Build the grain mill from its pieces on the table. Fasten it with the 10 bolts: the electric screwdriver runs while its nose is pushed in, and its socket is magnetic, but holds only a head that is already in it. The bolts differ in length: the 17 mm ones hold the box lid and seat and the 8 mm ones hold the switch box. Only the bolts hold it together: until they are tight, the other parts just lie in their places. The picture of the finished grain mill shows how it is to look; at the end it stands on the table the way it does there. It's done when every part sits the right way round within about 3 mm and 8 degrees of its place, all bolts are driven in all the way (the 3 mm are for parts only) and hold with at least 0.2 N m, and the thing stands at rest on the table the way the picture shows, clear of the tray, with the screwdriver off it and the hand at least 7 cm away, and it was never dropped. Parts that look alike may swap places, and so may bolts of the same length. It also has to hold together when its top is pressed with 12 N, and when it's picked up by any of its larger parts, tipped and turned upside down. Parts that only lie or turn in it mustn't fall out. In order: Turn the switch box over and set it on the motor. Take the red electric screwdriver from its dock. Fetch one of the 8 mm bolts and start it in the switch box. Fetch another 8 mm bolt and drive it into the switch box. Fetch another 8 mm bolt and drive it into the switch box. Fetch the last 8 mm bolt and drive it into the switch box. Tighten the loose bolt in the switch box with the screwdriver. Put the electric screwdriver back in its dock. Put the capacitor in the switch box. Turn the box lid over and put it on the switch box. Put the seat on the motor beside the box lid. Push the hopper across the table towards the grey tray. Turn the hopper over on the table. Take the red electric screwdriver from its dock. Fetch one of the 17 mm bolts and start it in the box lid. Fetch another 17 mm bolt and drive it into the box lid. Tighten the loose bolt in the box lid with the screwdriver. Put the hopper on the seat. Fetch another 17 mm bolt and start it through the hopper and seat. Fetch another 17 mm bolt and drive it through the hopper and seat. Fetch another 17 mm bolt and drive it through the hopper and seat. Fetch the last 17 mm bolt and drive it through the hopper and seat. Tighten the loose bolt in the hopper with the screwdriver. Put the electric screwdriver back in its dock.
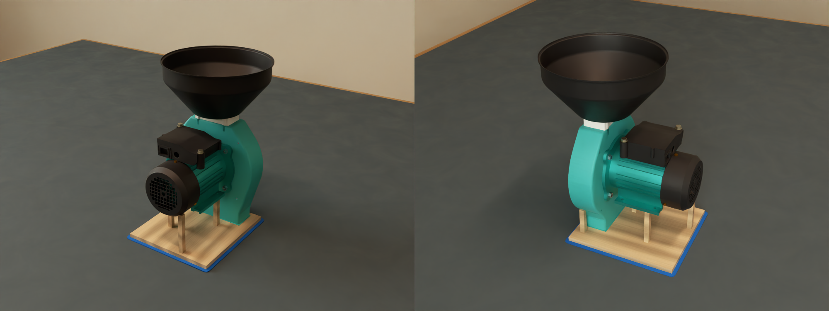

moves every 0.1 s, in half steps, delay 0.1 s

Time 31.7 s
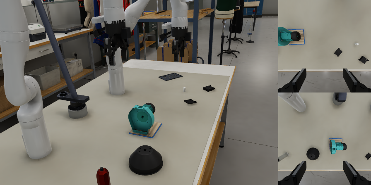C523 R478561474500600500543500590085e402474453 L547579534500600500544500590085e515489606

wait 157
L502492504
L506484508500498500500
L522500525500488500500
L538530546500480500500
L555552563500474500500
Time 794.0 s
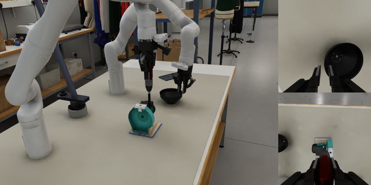C523 R506582488499600498459498409030e446492441 L553627551489599509425486565020e513494574

hold
hold
hold
hold
hold
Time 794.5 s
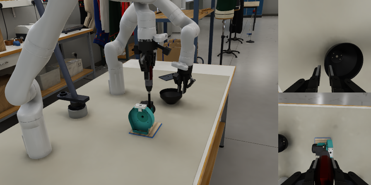C523 R506582488499600498459498409030e446492441 L553627551489599509425486565020e513494574

hold
hold
hold
hold
hold
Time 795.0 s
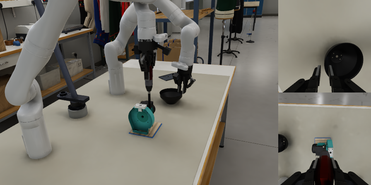C523 R506582488499600498459498409030e446492441 L553627551489599509425486565020e513494574

hold
hold
hold
hold
hold
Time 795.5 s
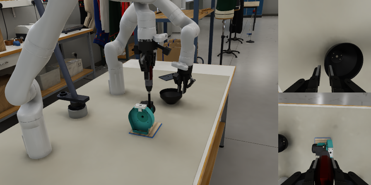C523 R506582488499600498459498409030e446492441 L553627551489599509425486565020e513494574

hold
hold
hold
hold
hold
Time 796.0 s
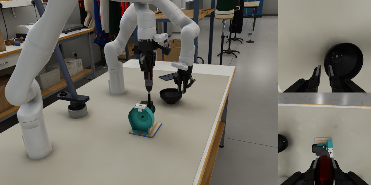C523 R506582488499600498459498409030e446492441 L553627551489599509425486565020e513494574

hold
hold
hold
hold
R501502508
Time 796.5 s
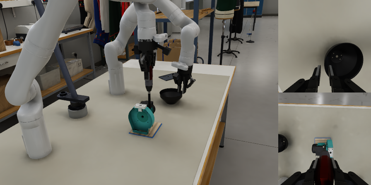C523 R506582488499600498459498409030e446492441 L553627551489599509425486565020e513494574

R501498506
R501496506
R501496506
R501494508e497500488
R501492508
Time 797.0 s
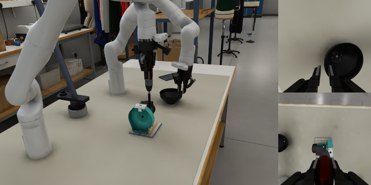C523 R506581488499600498459498409030e446492441 L553627551489599509425486565020e513494574

hold
hold
R501498506
R501500508
R501504508
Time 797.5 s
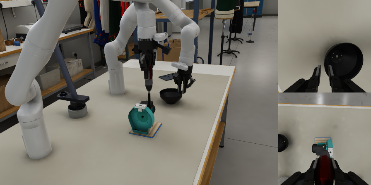C523 R506581488499600498459498409030e446492441 L553627551489599509425486565020e513494574

R501504508
R501504506
R501508506
hold
R501508506
